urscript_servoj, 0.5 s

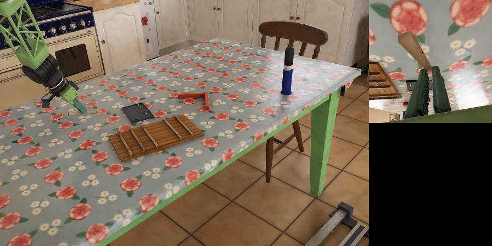R joints -16 49 99 -52 30 -76, 934 156 65, 31 -33 -89, 68 73 -4, 9. Torso joints 609. Base. Camera -150 -360 633, 86 10 -50, 8 -99 -7
servoj([-0.2858, 0.8543, 1.7301, -0.9157, 0.5227, -1.3210])
rq_move(233)
set_torso([0.609])
set_base([0.000, 0.000, 0.0000])

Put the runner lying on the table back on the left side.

servoj([-0.2288, 0.8196, 1.7070, -0.2356, 0.4402, -1.8304])
rq_move(255)
set_base([0.000, 0.000, 0.0001])
